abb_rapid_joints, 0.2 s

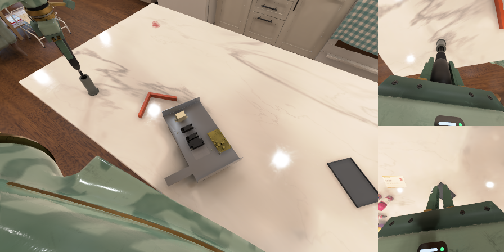R joints 28 74 -13 125 132 -133 79, 359 -391 244, 0 0 -100, -15 99 0, 10. L joints 89 76 -89 52 123 -102 -24, 415 684 206, -1 1 -100, -52 -85 0, 34. Torso joints 336. Base. Head 28 58. Camera 128 33 598, 47 25 -85, 47 -88 0
T_ROB_R: MoveAbsJ [27.5,74.4,-12.8,124.6,131.6,-133.0,78.7], vmax, fine, tool0;
T_ROB_R: g_MoveTo 10.2;
T_ROB_L: MoveAbsJ [89.3,76.1,-88.5,52.2,123.3,-101.8,-23.9], vmax, fine, tool0;
T_ROB_L: g_MoveTo 34.1;
Set_torso [336.2];
Set_base [0.0,0.0,0.0];
Set_head [28.1,57.9];

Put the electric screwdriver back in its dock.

T_ROB_R: MoveAbsJ [27.3,74.5,-12.6,124.7,131.5,-132.8,78.5], vmax, fine, tool0;
T_ROB_L: MoveAbsJ [85.5,75.4,-88.7,51.3,122.9,-97.0,-26.5], vmax, fine, tool0;
T_ROB_L: g_MoveTo 24.6;
Set_head [28.0,57.9];
